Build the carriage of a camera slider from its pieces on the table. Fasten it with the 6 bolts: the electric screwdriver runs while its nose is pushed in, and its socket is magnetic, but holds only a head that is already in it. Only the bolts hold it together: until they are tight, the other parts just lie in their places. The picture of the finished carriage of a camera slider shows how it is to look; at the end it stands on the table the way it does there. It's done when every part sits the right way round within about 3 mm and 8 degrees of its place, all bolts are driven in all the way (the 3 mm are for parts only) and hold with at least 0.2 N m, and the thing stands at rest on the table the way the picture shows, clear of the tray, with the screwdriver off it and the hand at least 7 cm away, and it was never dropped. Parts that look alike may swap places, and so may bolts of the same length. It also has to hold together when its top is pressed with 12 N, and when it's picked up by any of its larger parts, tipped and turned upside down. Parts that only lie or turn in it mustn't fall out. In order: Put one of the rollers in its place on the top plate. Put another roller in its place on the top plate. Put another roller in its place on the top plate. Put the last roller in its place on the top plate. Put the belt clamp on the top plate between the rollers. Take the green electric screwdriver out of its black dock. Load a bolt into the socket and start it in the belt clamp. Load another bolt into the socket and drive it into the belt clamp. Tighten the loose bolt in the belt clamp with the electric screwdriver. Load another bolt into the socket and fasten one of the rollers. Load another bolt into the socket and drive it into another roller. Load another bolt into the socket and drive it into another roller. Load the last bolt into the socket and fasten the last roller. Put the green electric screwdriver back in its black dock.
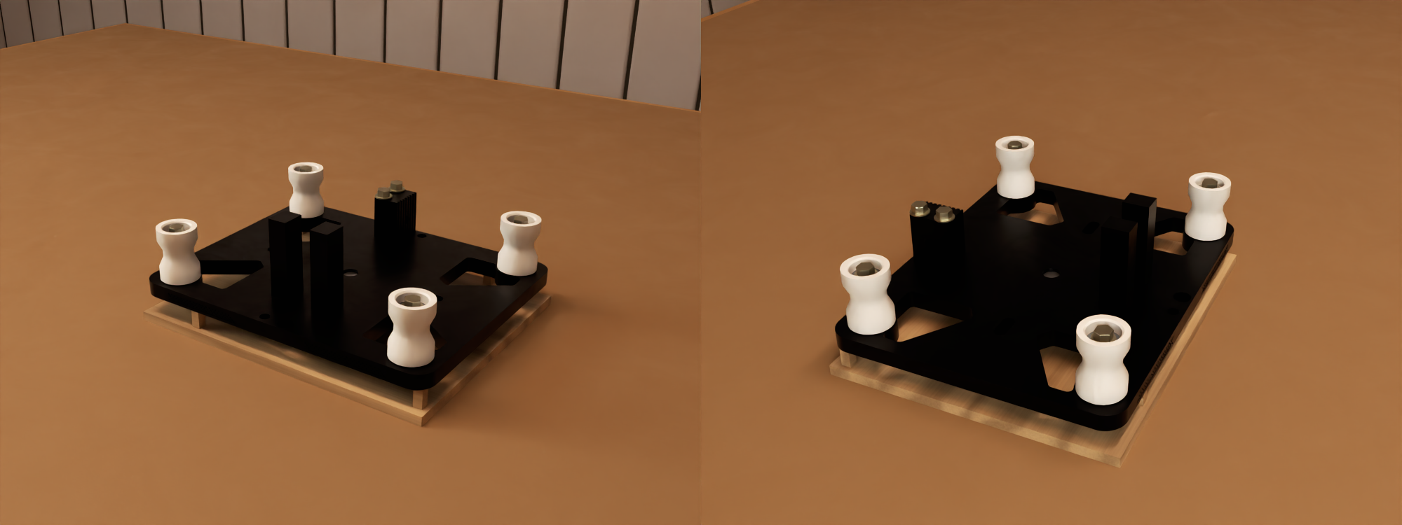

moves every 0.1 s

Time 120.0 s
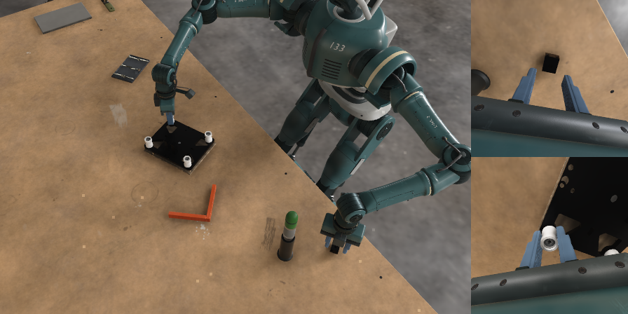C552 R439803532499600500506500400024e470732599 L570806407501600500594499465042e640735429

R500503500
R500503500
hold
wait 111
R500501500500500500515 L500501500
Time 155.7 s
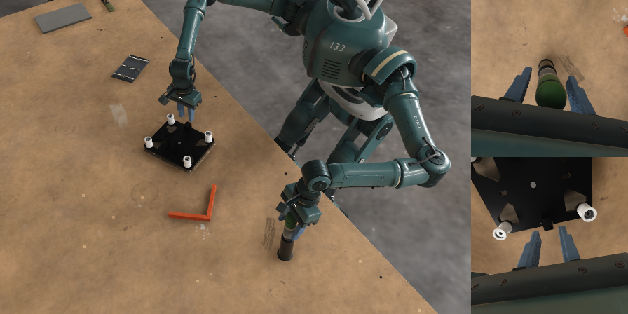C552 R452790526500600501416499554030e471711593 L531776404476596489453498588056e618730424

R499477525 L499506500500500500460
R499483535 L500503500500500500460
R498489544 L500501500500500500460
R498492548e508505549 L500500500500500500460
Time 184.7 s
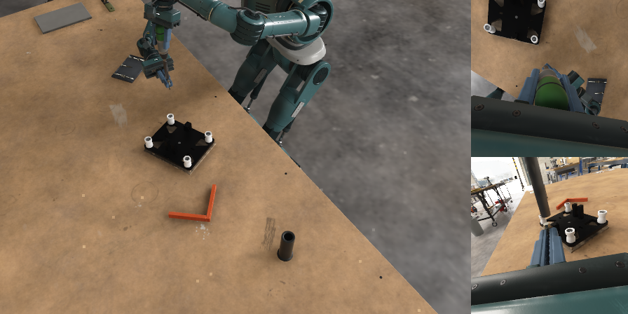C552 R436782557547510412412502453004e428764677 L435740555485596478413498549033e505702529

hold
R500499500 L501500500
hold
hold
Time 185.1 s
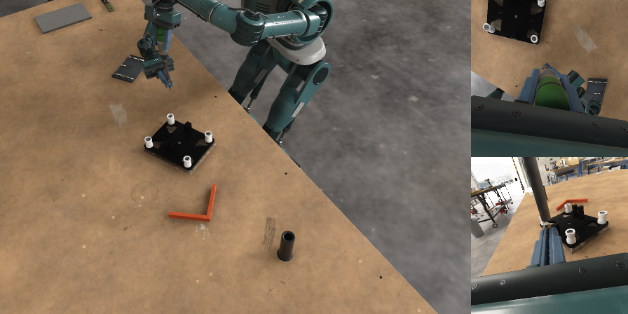C552 R436782557547509412412503453004e428765677 L435741555485596478413498549033e505702529

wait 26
L501500500
L503502499
L503504499
L501503499
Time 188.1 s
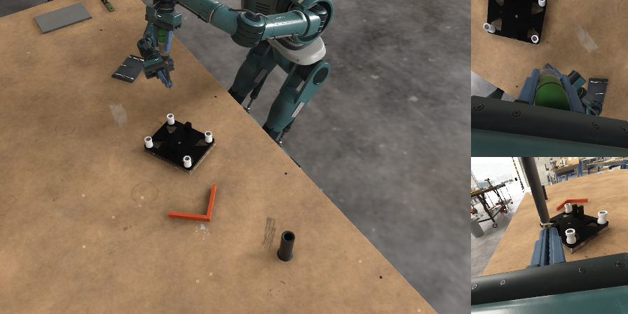C552 R436782557547509412412502453004e428765677 L435742555485596478413497549033e505703528

L500502500
L500502500
L501502500
L501502500
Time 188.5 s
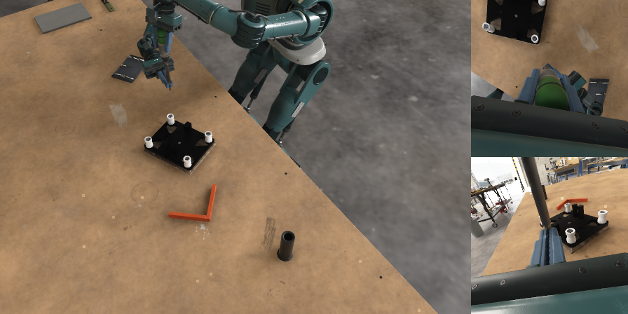C552 R436782557547510412412503453004e428765677 L435743555485596478413497549033e505703528

L500502501500508499500
L498501502500521499500
L498501502500531500500
L500501502501534500500
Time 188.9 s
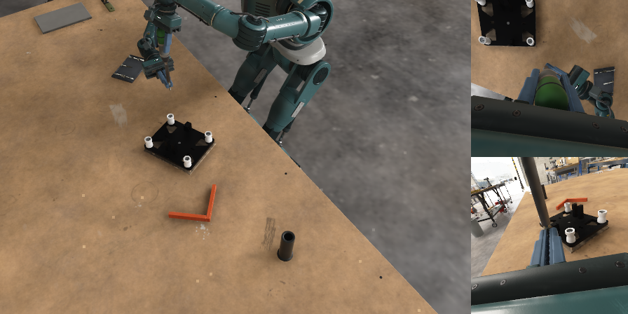C552 R436783557547510412412503453004e428765677 L435743555480596482429498571033e507704526

L500501501501534500500
L500501501501534500500
L499501500501533500500
L498501501500533499500
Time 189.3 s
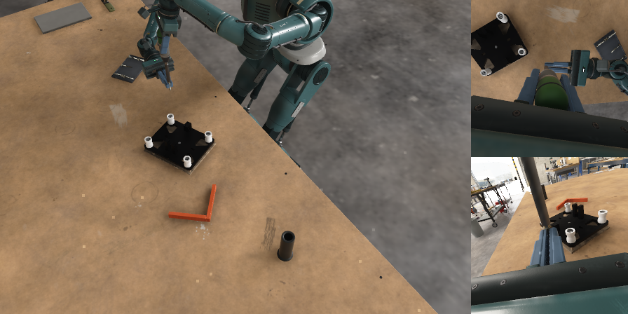C552 R436782557547510412412503453004e428765677 L434743556473596495472497596033e510708521

L498501502500534499500
L499501503500534500500
L500499503500533501500
L501499503500533501500
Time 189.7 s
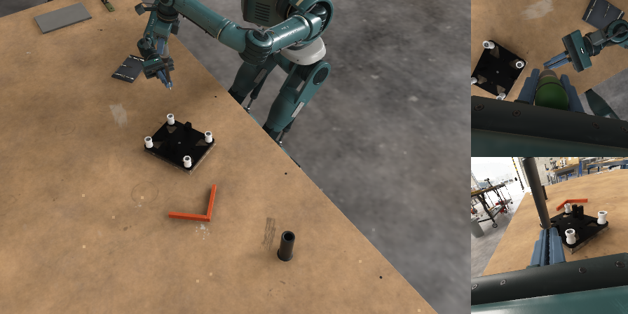C552 R436782557547510412412503453004e428765677 L433744558475596508521498598033e511711519

L501499502500534500500
L501499502500534500500
L500499502500525500500
L500499501
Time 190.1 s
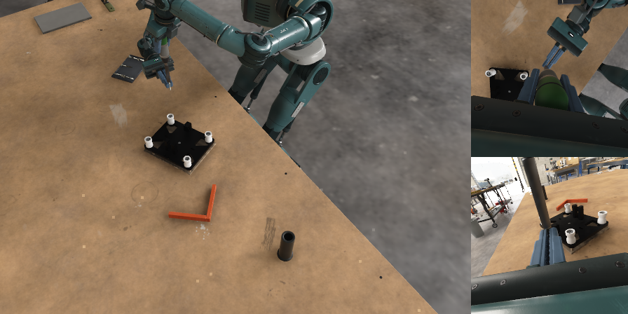C552 R436782557547510412412503453004e428765677 L434744559481596518561498579033e510714519

L500499500500503501500
hold
hold
hold
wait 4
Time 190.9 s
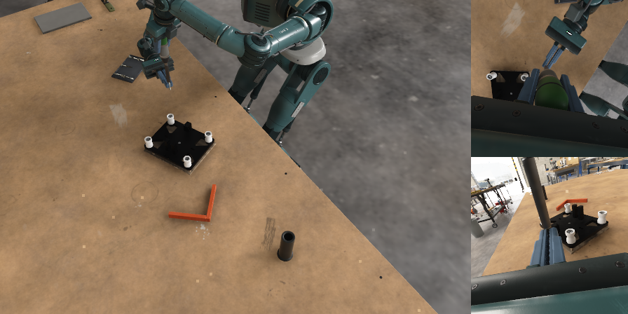C552 R436782557547509412412503453004e428765677 L434744559481596519563497577033e510714519

hold
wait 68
R500500500500500500515
R500500500500500500509
L500498500
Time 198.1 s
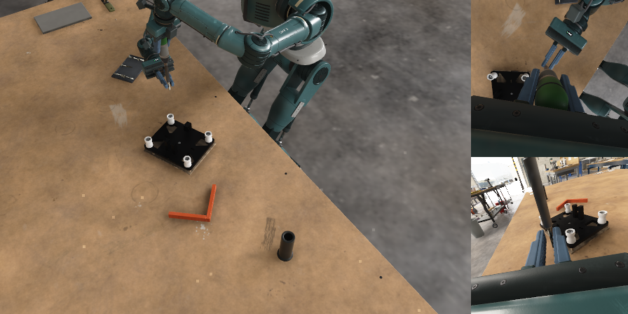C552 R436782557547509412412503453013e428765677 L434744559480596518564498577033e510714519

hold
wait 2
R500500501
R499500503 L500498501
R497500506
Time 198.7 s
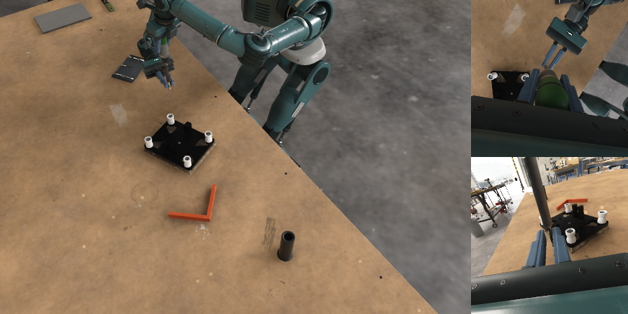C552 R435782557547510412412503453013e428765677 L434744559481596518564498577033e510714519

R493500510501500502500
R488501515503499504500 L501499500
R482503520506499508500 L501499499
R476506524509498512500e489473514 L502499497
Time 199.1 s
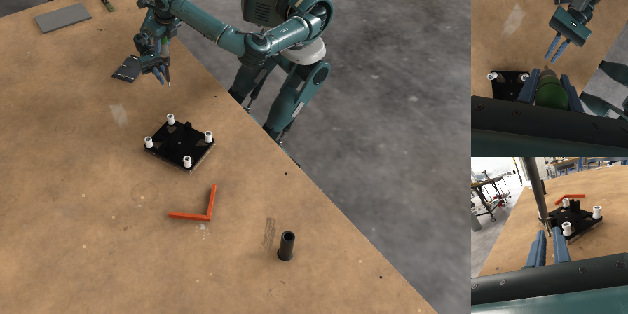C552 R430783563547516413412499453013e426761682 L434743559480596518564498577033e510714519

R471509525513497517500 L503499494e505497497
R465512525517496522500 L505498492
R462513526520494525500 L508498488
R460513527521492526500 L510500483
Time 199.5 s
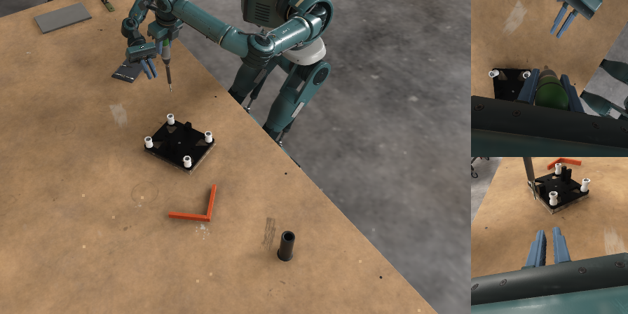C552 R417787574542549423418485445013e421745684 L436743555480596518564498577033e513714517

R460512528522491526500 L512500477
R460512528522490525500 L514500473
R460512529523488524500 L517501469
R461512528524487522500 L518503466
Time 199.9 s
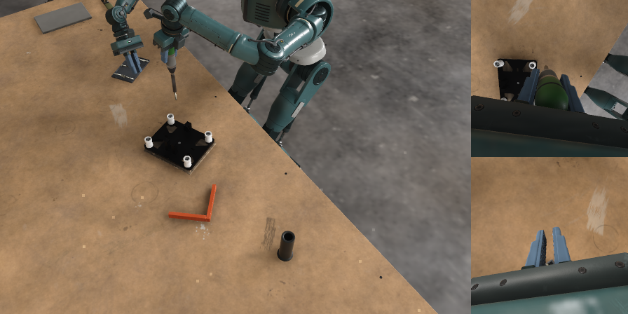C552 R400792586527583450435478428013e419733679 L442744544480596518564498577033e520715512

R461511528525487521500e498478472 L517506467
R462510527524486519500 L515507472500500499500
R466511524521487516500 L513508477
R473514519518490513500 L511509482
